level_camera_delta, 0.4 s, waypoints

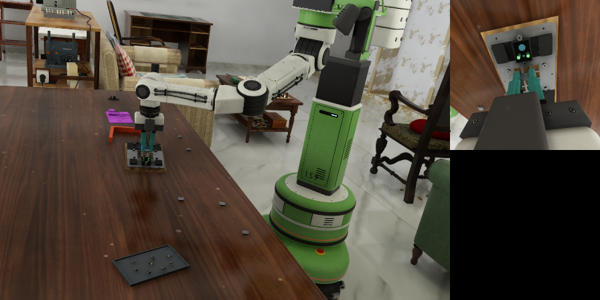R -196 577 1422, 0 100 0, -98 0 -21, 16. Base. Camera 629, 5 36 93, 99 -13 0

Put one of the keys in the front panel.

R500503500500500500484 B500500500
